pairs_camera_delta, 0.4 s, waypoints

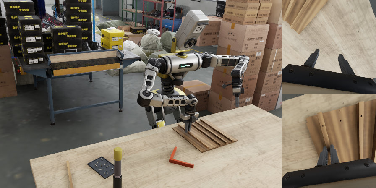R 296 229 1691, -5 92 39, 87 -15 46, 10. L 654 72 1802, 9 98 15, 37 -18 91, 60. Base. Camera 897, 5 -92 -39

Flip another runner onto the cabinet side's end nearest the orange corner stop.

R: position x=+0 y=+3 z=+3 grip=-10
